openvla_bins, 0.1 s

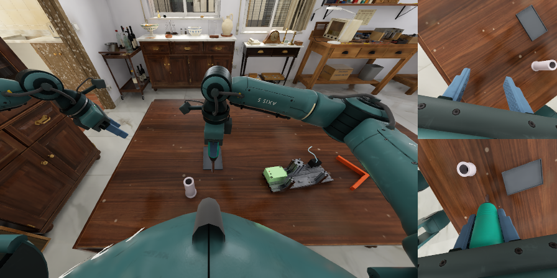R 16 29 449, 0 70 71, 9 -71 70, 36. L -315 -32 490, 30 43 85, 71 50 -50, 60. Base. Head 0 45. Camera 583, 0 -71 -71

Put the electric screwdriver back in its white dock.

128 128 128 128 128 128 1 128 128 128 128 128 128 140 128 130 128 128 128
